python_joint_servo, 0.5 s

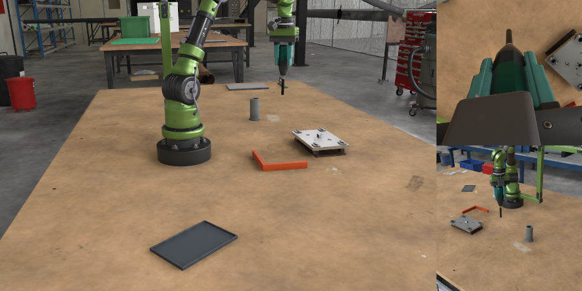R joints -39 25 -10 75 -25 97 -55, 392 248 1009, 0 0 -100, 82 -57 0, 34. Camera -70 -1216 1199, 14 94 -32, 99 -15 -2
arm.servo_j([-0.689, 0.428, -0.179, 1.302, -0.443, 1.696, -0.962])
arm.gripper.move(0.034)

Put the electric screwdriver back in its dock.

arm.servo_j([-0.843, 0.524, -0.075, 1.139, -0.515, 1.784, -0.986])
arm.gripper.move(0.000)
